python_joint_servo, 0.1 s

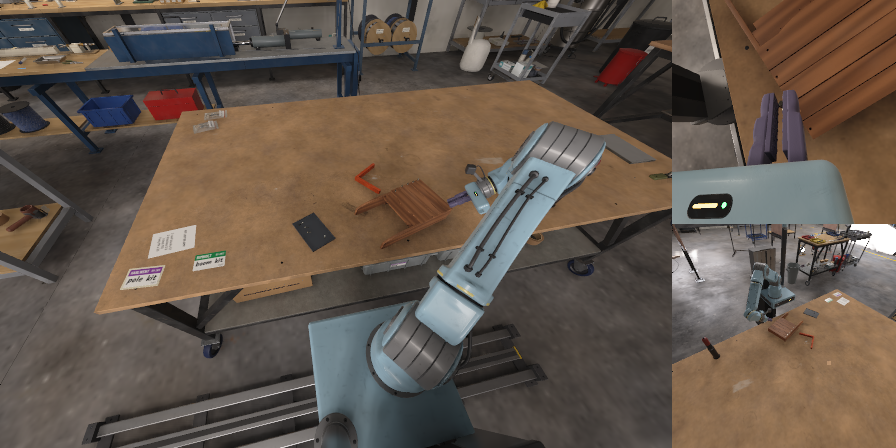R joints 53 51 1 83 0 107 -3, 449 -319 115, 11 79 -60, 99 -14 0, 6. Torso joints 454. Base. Camera 13 170 674, 60 -12 -79, -20 -98 0
arm.servo_j([0.921, 0.896, 0.023, 1.454, 0.002, 1.868, -0.046])
arm.gripper.move(0.006)
torso.move(0.454)
base.move(0.000, 0.000, 0.000)

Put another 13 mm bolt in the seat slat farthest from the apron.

arm.servo_j([0.962, 0.937, 0.007, 1.435, 0.083, 1.858, -0.030])
arm.gripper.move(0.000)
